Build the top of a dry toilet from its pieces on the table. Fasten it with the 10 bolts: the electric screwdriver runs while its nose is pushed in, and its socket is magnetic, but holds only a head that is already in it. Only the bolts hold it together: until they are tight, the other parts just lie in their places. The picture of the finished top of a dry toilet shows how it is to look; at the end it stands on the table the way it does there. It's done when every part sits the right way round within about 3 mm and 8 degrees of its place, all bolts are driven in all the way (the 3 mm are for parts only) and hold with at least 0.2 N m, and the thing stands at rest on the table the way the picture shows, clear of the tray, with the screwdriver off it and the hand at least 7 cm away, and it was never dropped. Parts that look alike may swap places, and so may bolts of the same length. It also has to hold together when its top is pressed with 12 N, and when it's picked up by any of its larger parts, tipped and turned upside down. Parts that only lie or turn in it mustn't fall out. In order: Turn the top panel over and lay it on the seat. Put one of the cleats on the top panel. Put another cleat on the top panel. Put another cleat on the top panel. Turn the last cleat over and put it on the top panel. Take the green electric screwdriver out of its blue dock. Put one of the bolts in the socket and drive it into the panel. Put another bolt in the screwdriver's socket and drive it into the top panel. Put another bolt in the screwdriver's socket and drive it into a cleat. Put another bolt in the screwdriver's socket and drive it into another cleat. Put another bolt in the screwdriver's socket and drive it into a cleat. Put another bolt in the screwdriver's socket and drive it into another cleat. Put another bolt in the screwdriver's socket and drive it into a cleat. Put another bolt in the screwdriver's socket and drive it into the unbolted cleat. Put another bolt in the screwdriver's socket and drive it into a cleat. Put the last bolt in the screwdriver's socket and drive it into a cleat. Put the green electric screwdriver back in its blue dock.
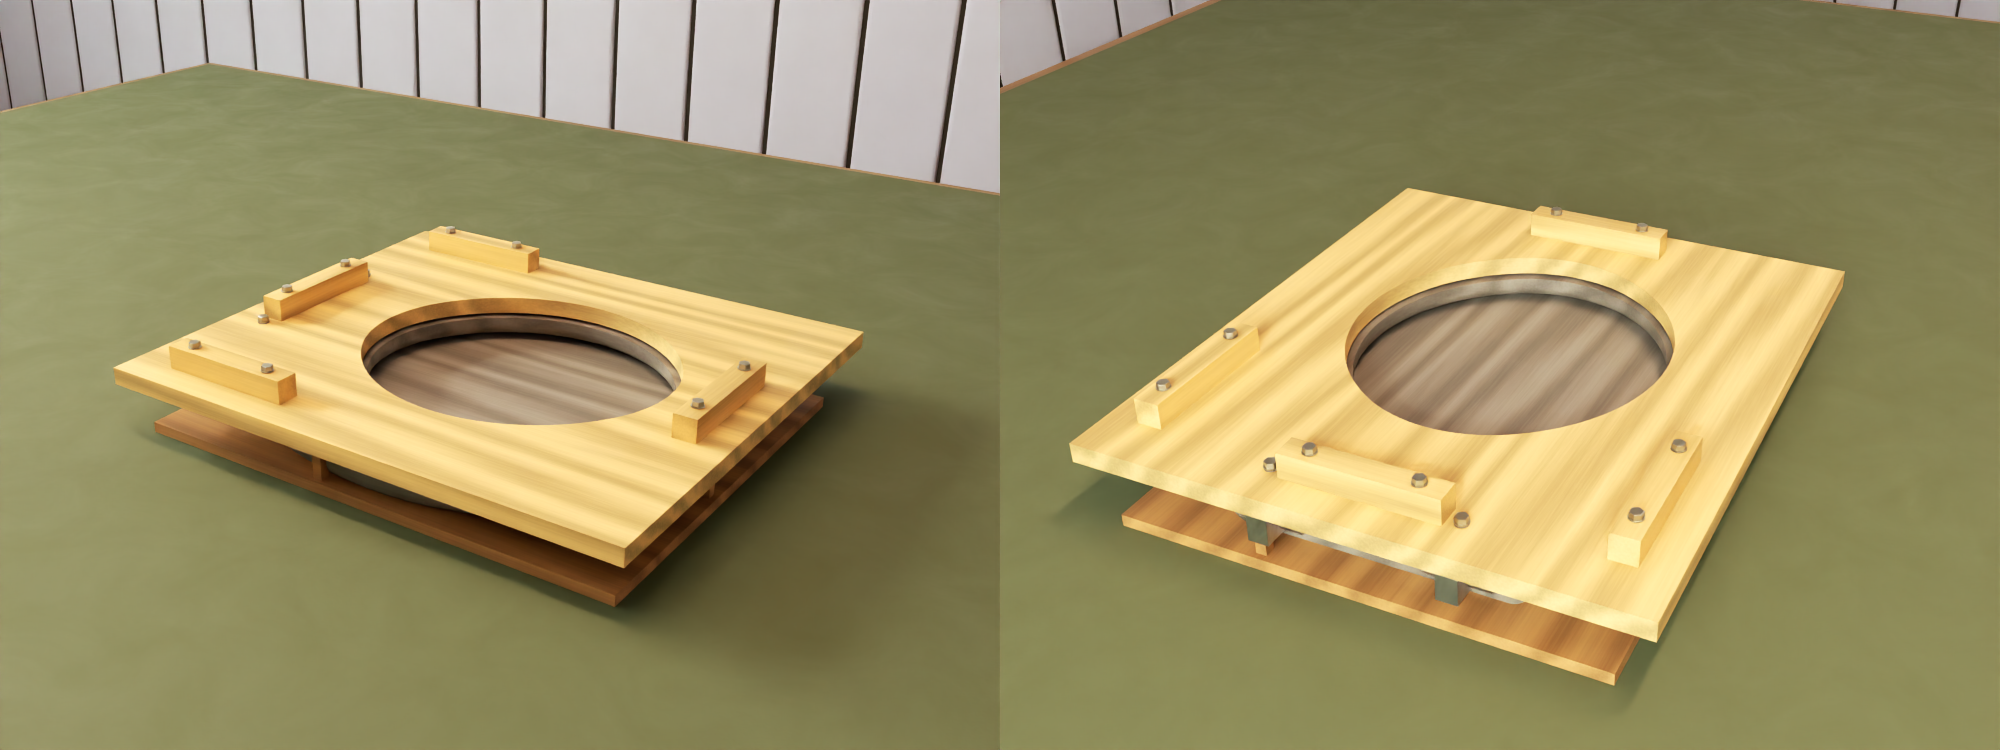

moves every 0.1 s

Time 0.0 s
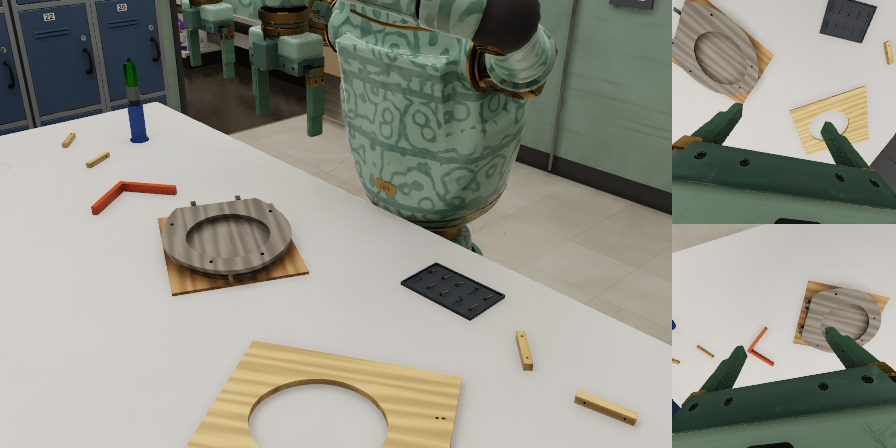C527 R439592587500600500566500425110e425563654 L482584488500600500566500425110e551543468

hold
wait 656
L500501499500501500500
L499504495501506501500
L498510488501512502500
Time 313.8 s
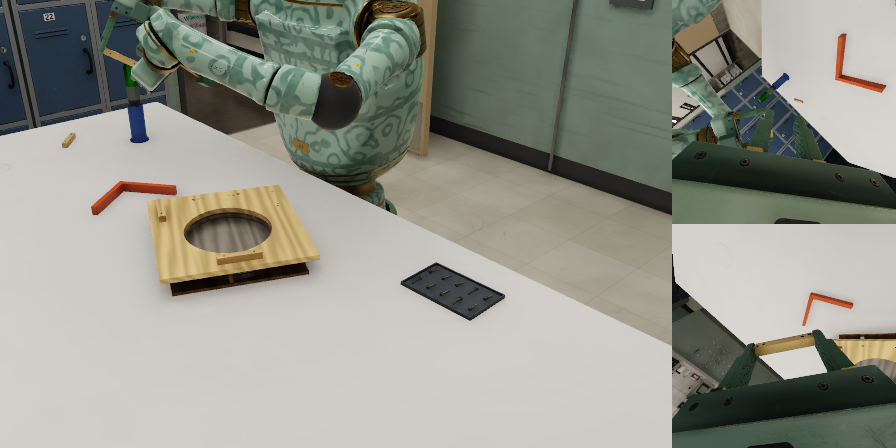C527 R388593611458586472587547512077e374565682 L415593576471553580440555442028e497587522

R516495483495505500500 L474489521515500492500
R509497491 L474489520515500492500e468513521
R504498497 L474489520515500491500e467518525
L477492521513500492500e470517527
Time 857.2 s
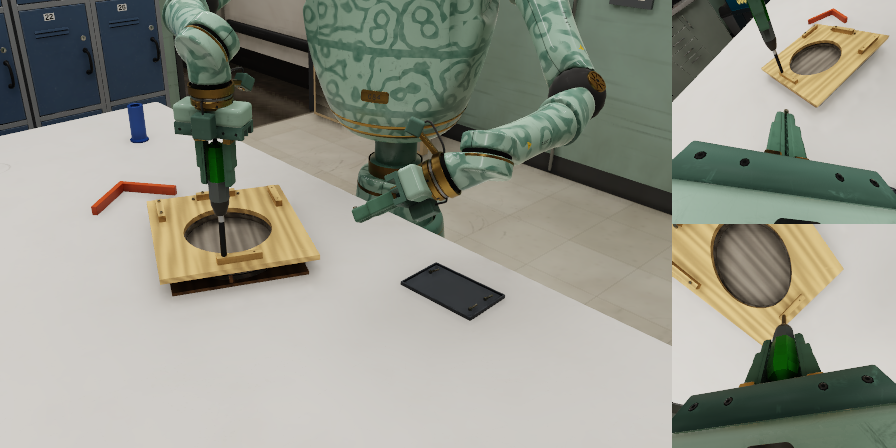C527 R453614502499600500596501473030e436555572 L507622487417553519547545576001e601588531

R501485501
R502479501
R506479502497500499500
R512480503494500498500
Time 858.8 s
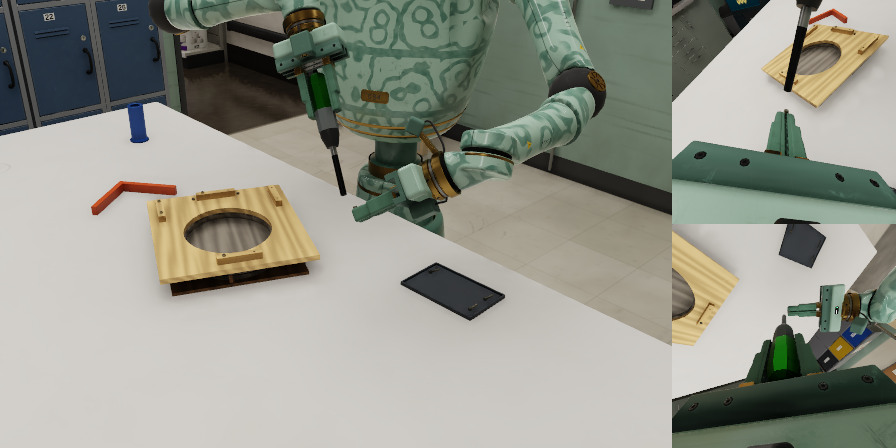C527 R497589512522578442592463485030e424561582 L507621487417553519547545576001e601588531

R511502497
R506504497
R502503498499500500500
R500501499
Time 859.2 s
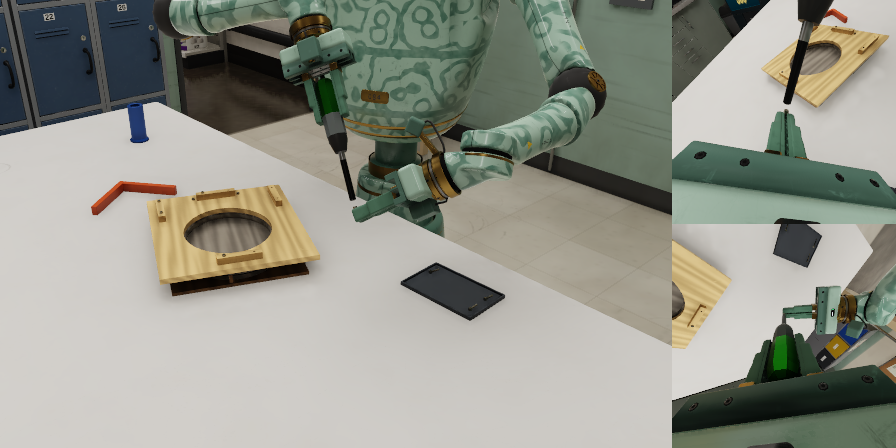C527 R499591510523577440591462486030e426563582 L507621487417553519547545576001e601588531

hold
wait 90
R500499501
R501501501
R502503501
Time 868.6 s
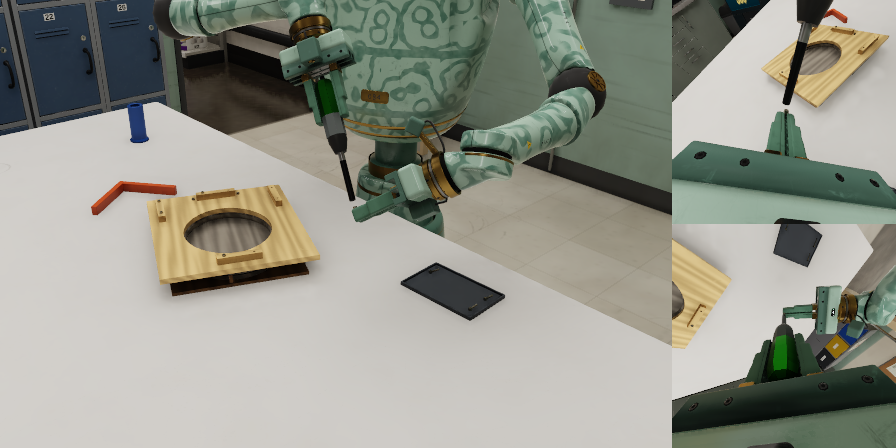C527 R499591510523577440592462486030e427563582 L507621487417553519547545576001e601588531

R502503501
R501502500
R501502499
R501502498
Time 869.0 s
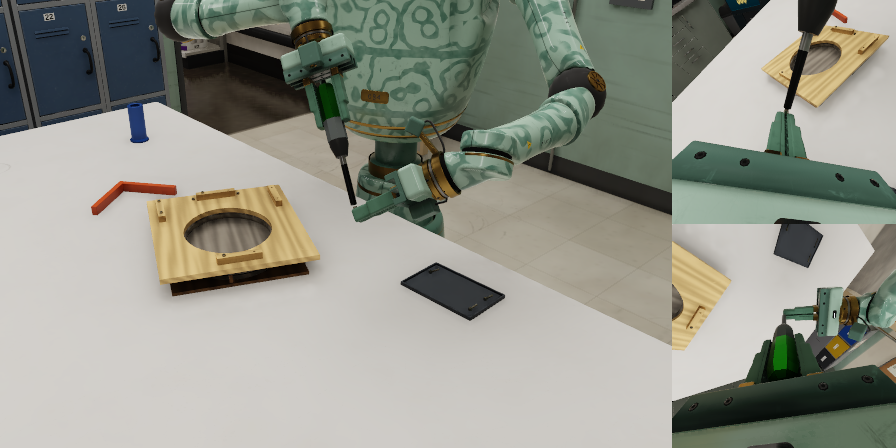C527 R500593510522577440592462486030e427564582 L507621487417553519547545576001e601588531

R501501499
R501500500
R501500500 L500498501
hold
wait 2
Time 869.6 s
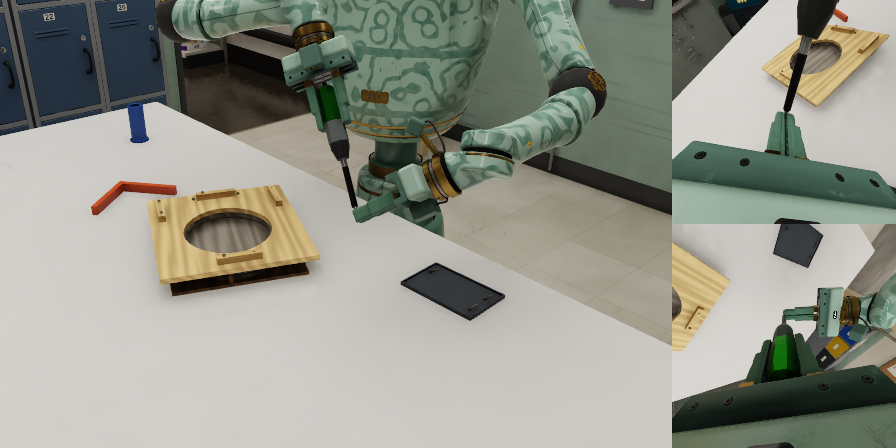C527 R500593509523577440591462486030e428565582 L507622487418554519547545576001e601587531

Re502505500
hold
hold
hold
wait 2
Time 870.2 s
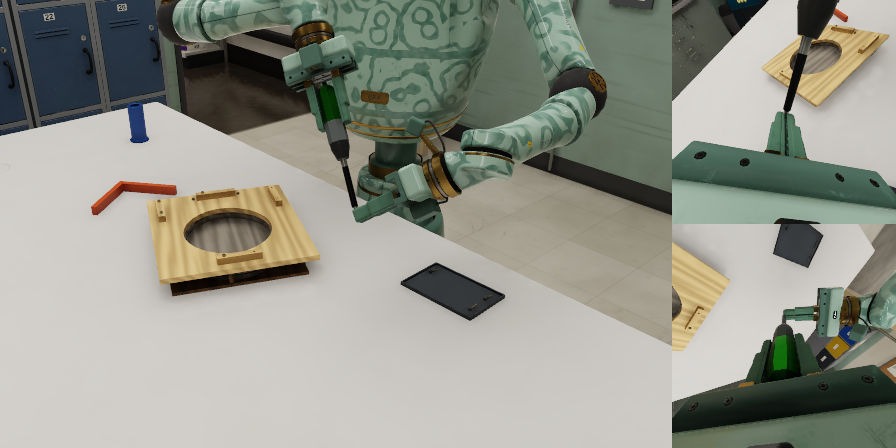C527 R500593509522577440592462486030e428566582 L507622487418554519547545576001e601588531

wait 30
R501499500
hold
R501499501
R500500501
R499500501
R499500500
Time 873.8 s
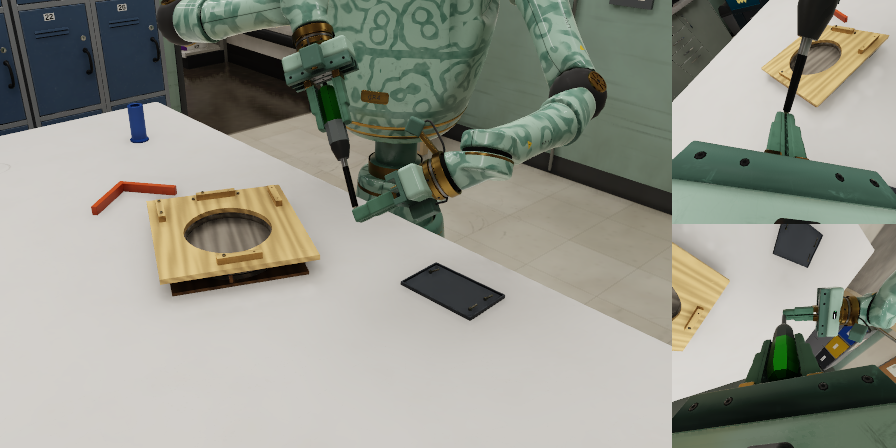C527 R500593510523577440591462486030e428566582 L507621487418553519547545576001e601588531

R500499499
hold
hold
R501500501
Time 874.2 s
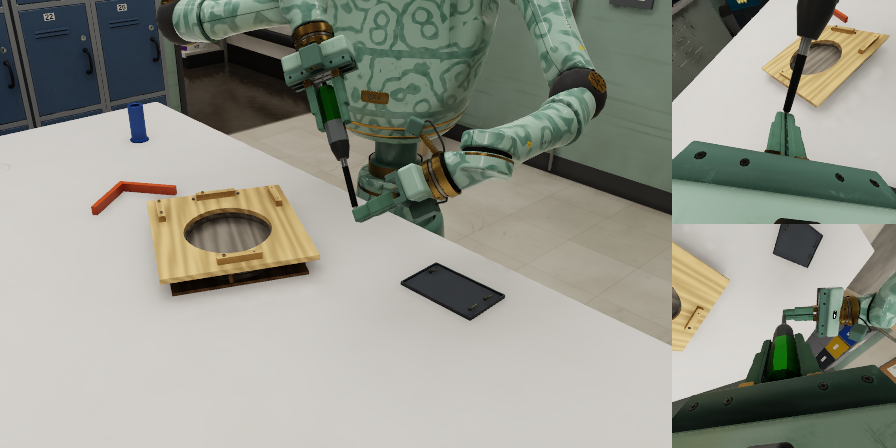C527 R500593509523577440591462486030e428566582 L507621487418553519546545576001e601588531

hold
hold
hold
hold
Re503506501
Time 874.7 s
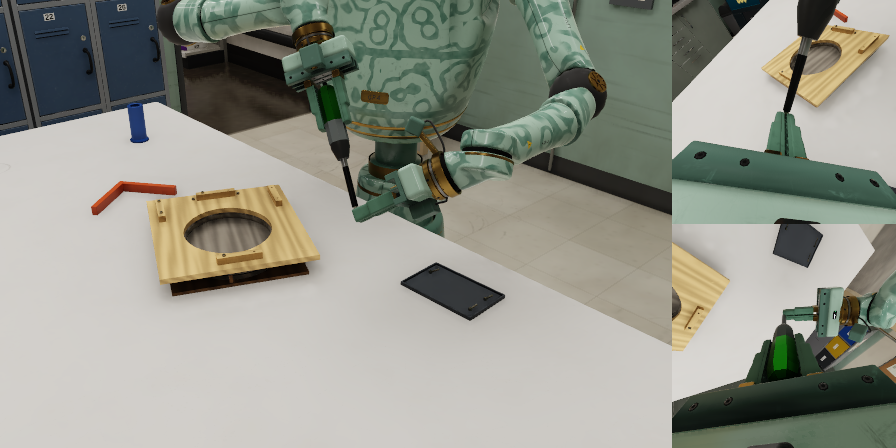C527 R500593509523577440591462486030e428566582 L507621487418553519547545576001e601588531

hold
hold
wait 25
R501501499
R501503497
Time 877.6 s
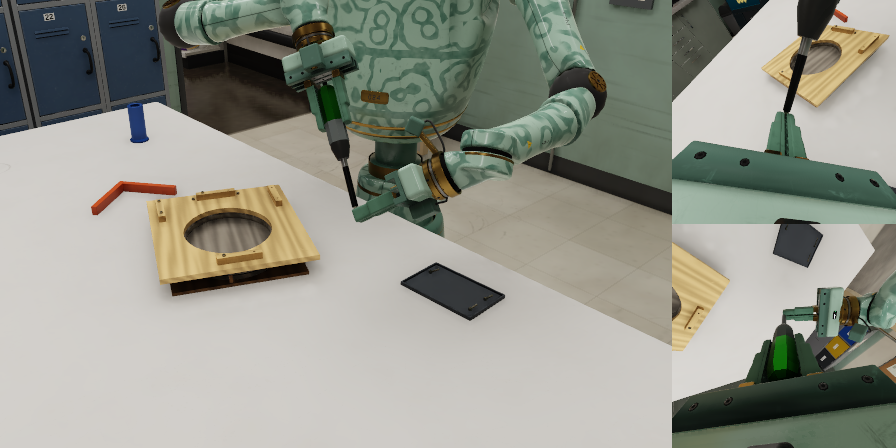C527 R500593509523577440592462486030e429568582 L507622487418554519547545576001e601588531

R502505496
R502505496
hold
hold
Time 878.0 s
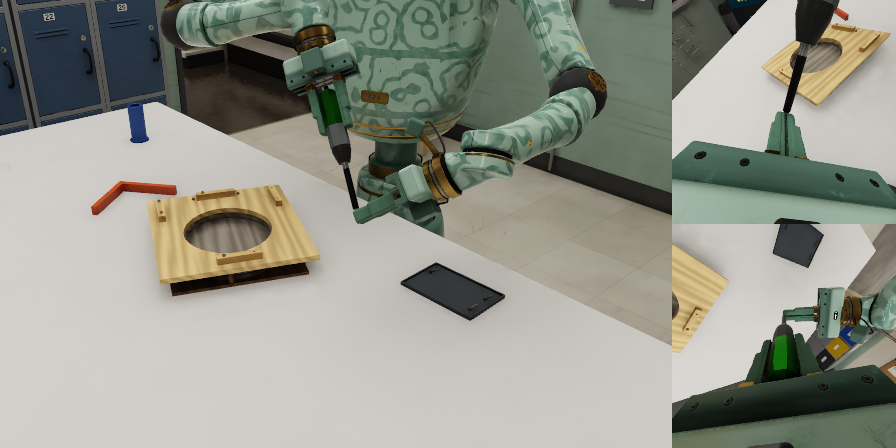C527 R501594508522577441592462486030e430568581 L508622487418554518547545576001e601588531

hold
R500500500
R500499501
R500498502
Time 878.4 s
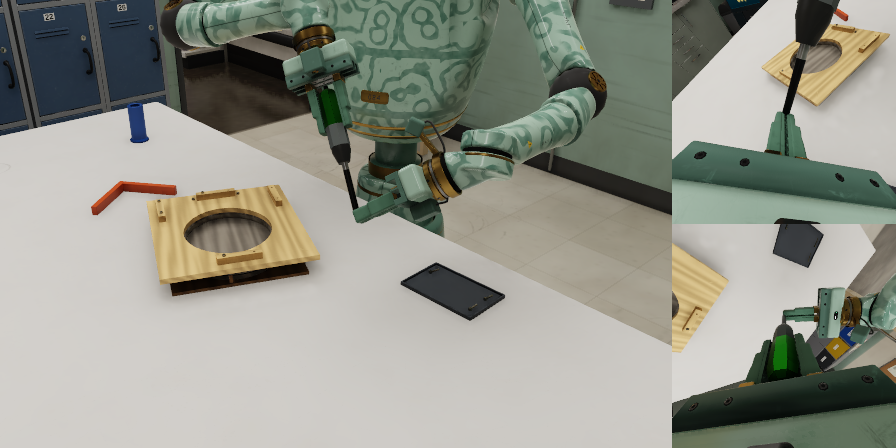C527 R500594508523577440591462486030e429568582 L508622487418554518547545576001e601588531

R500498502
R500498501
hold
R500499501
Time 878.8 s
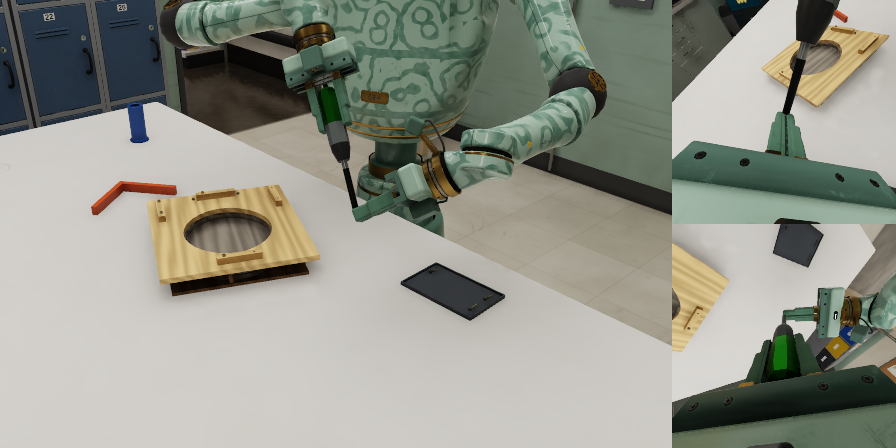C527 R500594509522577440592462486030e429568582 L507621487418553519547545576001e601588531

hold
hold
Re504507501
hold
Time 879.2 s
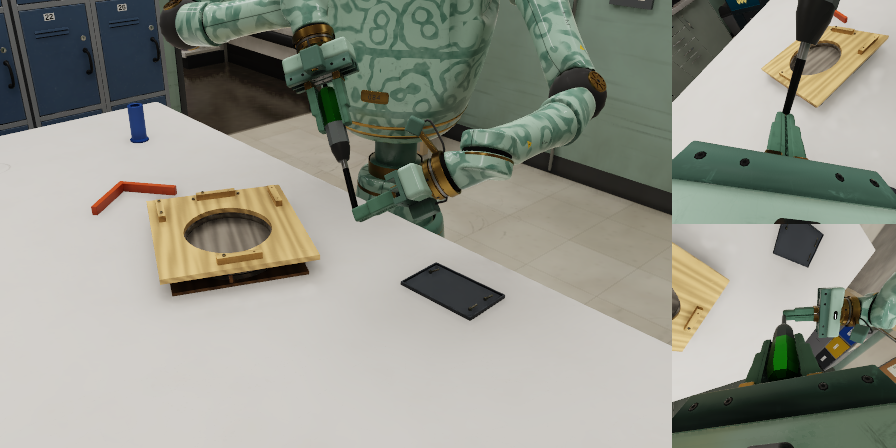C527 R500594509522577440592462486030e429569582 L507621487418553519547545576001e601588531

hold
hold
hold
hold
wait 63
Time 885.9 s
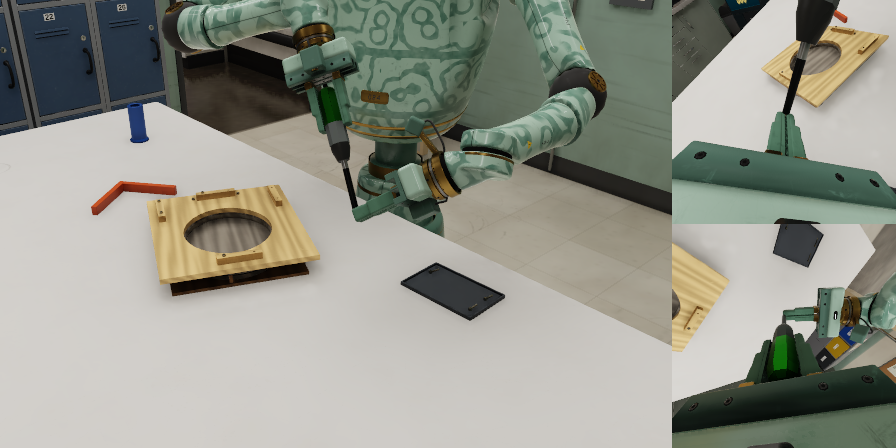C527 R500594509522577440592462486030e430570582 L507621487418553519547545576001e601588531

L500500501500500500514
L500500501500500500509
hold
hold
